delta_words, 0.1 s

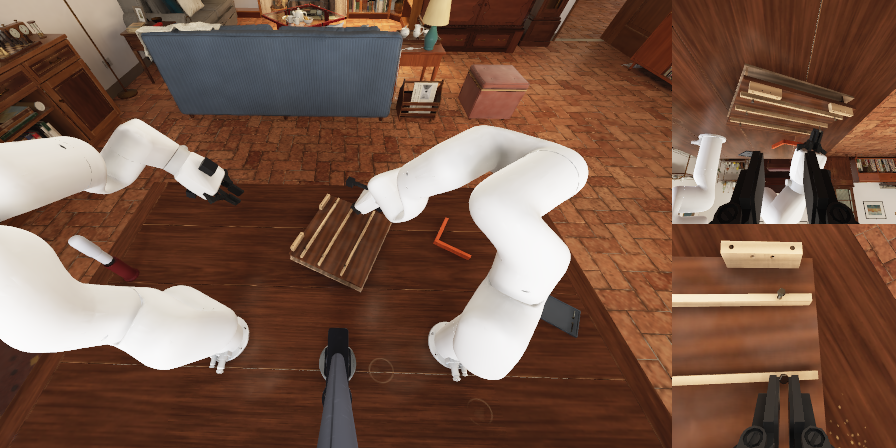R 82 716 603, -45 83 32, 48 -7 87, 6. L -312 549 510, 64 77 -2, 3 0 100, 30. Camera 799, 0 81 59, 100 0 0

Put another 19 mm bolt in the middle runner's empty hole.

R down 2 tipaway 0 close 2 L right 0
